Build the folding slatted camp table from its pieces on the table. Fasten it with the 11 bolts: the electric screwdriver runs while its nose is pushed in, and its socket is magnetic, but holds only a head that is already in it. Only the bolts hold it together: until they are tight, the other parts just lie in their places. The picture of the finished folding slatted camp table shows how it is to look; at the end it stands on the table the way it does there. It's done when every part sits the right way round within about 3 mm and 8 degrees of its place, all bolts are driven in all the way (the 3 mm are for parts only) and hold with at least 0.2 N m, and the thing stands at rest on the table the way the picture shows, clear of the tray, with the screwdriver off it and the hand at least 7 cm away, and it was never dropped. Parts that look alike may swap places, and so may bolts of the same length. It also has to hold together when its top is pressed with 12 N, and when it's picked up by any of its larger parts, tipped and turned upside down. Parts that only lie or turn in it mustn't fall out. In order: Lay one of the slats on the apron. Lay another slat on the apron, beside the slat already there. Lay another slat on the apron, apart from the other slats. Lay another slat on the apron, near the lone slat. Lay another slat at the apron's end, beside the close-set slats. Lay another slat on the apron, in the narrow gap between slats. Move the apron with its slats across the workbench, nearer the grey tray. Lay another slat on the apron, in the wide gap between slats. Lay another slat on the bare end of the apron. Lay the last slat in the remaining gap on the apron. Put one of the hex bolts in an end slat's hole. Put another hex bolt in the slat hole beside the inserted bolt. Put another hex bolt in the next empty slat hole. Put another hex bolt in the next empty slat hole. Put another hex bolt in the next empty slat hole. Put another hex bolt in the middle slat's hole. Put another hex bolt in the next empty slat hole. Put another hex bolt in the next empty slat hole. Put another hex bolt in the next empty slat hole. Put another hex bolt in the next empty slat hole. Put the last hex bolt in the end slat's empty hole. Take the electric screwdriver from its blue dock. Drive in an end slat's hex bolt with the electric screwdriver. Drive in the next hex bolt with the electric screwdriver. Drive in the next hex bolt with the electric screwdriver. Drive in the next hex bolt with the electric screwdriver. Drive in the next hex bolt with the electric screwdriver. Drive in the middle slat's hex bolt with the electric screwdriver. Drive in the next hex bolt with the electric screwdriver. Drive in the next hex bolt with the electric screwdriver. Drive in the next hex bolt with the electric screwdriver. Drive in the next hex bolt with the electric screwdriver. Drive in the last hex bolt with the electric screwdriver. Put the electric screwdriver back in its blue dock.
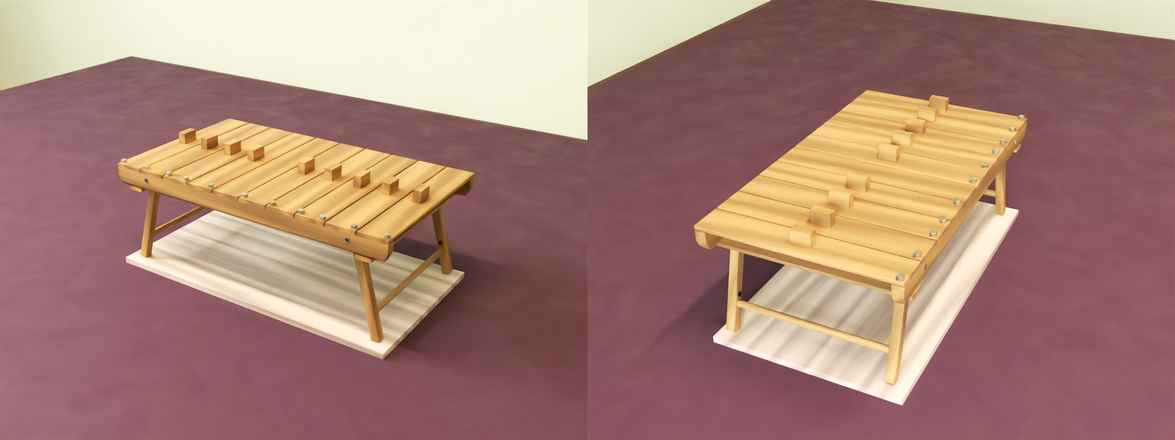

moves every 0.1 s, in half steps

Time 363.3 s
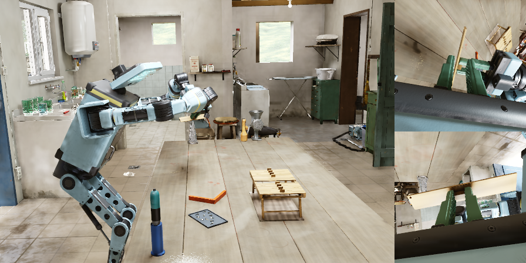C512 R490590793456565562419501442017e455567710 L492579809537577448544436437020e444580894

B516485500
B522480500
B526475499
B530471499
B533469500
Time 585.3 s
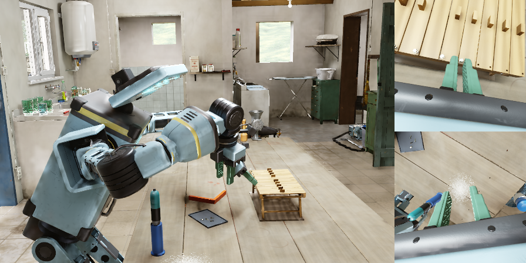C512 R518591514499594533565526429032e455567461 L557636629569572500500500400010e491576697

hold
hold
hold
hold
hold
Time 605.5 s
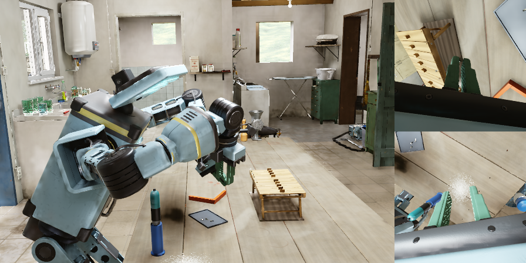C512 R518591514499594533565526429032e455567461 L527628611562578502427557537006e493554681

L528474511462454495500e497508521
Re500498500 L527480509462454495500
L529486509462454495500
L530496512462454495500
L532492511461454494500e499520515
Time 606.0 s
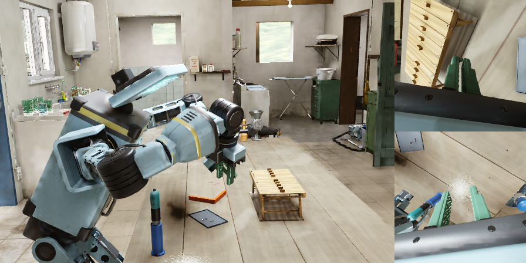C512 R518591514499594533565526429032e455567461 L535623615564576502425563480006e493559687

L529498509461456497500
L530500508462456495500
L529502509461454494500
L530500512460454496500
L530500512460456496500
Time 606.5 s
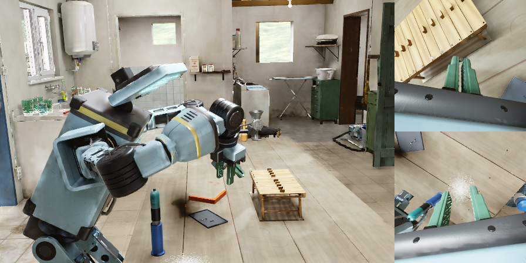C512 R518591514499594533565526429032e455566461 L543623617566575501447548430006e493567691

L529500509461456494500e499524511
L529500509461456494500
L529500509460456496500
L529502509460458496500
L525516508464464496500
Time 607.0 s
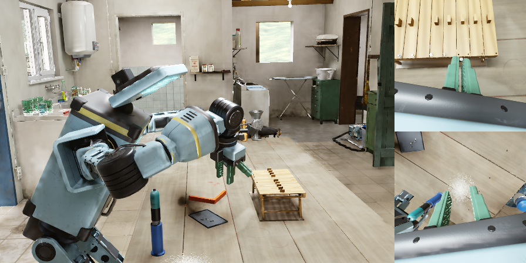C512 R518591514499594533565526429032e455567461 L551623620568573501485516402006e493575693

L520528505473472496500
L512534503484482497500
L504536500492492498500e501520498
L502532501496498500500
L500522500
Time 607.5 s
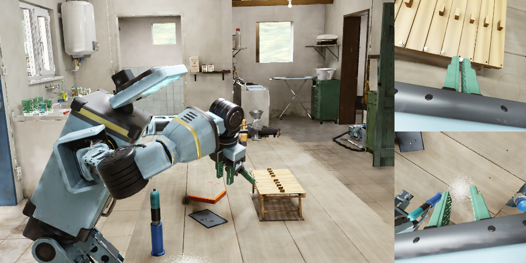C512 R518591514499594533565526429032e455568461 L554632621570572500500501400006e493582693

L500512500
hold
hold
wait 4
L500500500500498500500
hold
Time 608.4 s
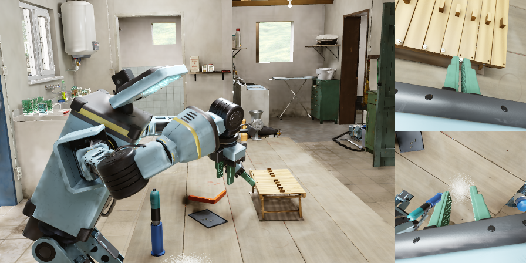C512 R518591514499594533565526429032e455568461 L554634621569572501501500400006e493583693

hold
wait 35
L502500501
L509500500
L515502501
L515504501
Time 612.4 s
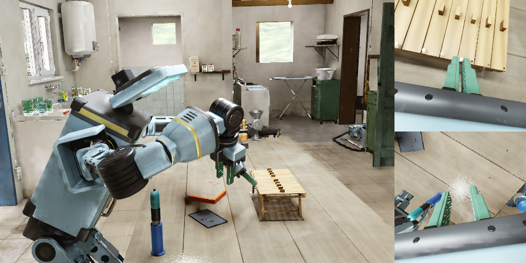C512 R518591514499594533565526429032e455568461 L556634621569572501501500400006e493583692

L513504502
L506504501
L503504499
L501504498
hold
L500504500
L500506500
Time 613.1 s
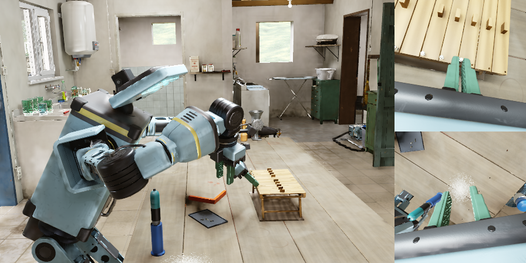C512 R518591514499594533565526429032e455567461 L558635621570572501501500400006e493584692

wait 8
L500504500
L498502499
L497504501
hold
L502504501
hold
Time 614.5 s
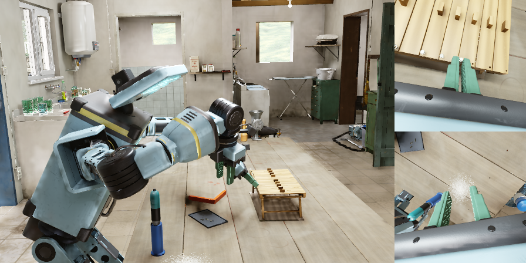C512 R518591514499594533565526429032e455568461 L557635621569572501501500400006e493584692

L500502500
hold
hold
hold
L500500500500500500514
L500500500500500500504
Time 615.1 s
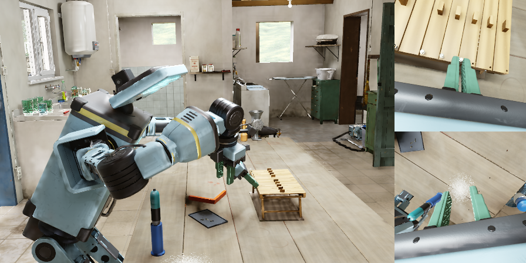C512 R518591514499594533565526429032e455568461 L557636621569572501501500400008e493585692

hold
hold
hold
hold
hold
